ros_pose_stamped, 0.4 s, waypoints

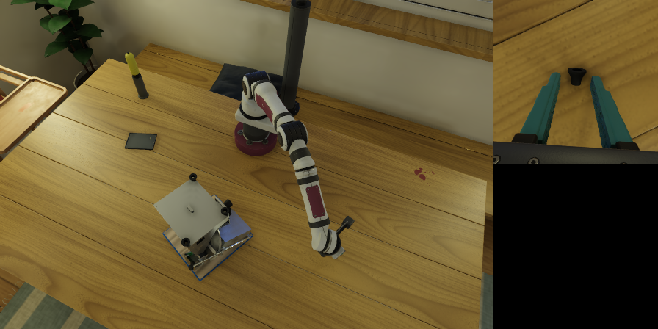R 314 414 21, -37 21 -90, 50 86 0, 38. Camera 768 315 1054, -51 -23 -83, -41 91 -1
pose: {position: {x: 0.3142, y: 0.4144, z: 0.0207}, orientation: {x: -0.255, y: -0.941, z: -0.056, w: 0.213}}
gripper: {position: 0.0376}

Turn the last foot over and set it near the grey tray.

pose: {position: {x: 0.3070, y: 0.4180, z: 0.0250}, orientation: {x: -0.259, y: -0.966, z: 0.003, w: -0.003}}
